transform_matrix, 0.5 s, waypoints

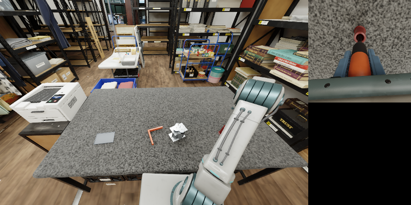R 504 -399 214, 0 0 -100, -32 95 0, 32. Base. Camera 8 152 765, 75 2 -66, 3 -100 0
matrix: -0.949 -0.315 -0.002 0.504 -0.315 0.949 -0.002 -0.399 0.003 -0.001 -1.000 0.214; gripper: 0.032
base: 0.000 0.000 0.000

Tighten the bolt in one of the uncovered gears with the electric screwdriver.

matrix: -0.949 -0.315 -0.002 0.497 -0.315 0.949 -0.001 -0.341 0.002 0.000 -1.000 0.259; gripper: 0.000
